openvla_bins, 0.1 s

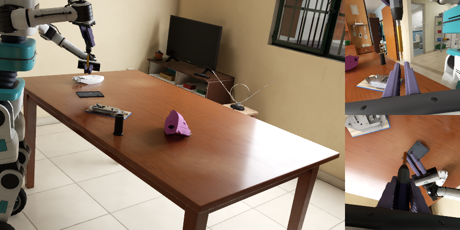R -447 -388 2212, 14 74 66, -82 -29 49, 29. L -478 -245 2291, 12 36 -93, -98 -13 -18, 11. Base. Camera 726, 12 -94 -32

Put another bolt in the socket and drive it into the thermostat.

133 137 125 132 123 134 38 128 130 133 131 119 147 21 128 128 128
